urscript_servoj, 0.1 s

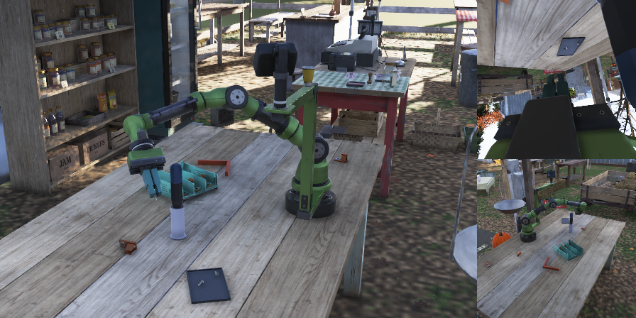R joints -27 52 21 55 4 96 49, 335 455 188, -53 53 -66, -71 -71 0, 8. Camera -346 1702 771, 32 -89 -33, -94 -34 1
servoj([-0.4766, 0.9096, 0.3626, 0.9650, 0.0657, 1.6774, 0.8591])
rq_move(233)

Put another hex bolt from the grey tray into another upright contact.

servoj([-0.4133, 0.8875, 0.3211, 0.9584, 0.0547, 1.6875, 0.8747])
rq_move(254)
